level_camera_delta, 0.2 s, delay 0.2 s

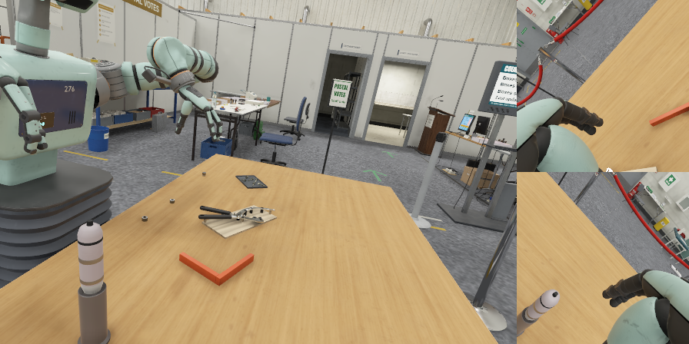R -300 108 354, 0 100 0, 98 0 -21, 81, tips 13 -10 103, 18 89 104, 3 89 105. L -134 152 725, 0 100 0, -98 0 21, 81, tips 13 10 103, 18 -89 104, 3 -90 105. Base. Camera 449, 4 30 95, 99 -14 0

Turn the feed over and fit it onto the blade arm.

R500500500500500500480i496500500m502447458 L500500500 B500500500
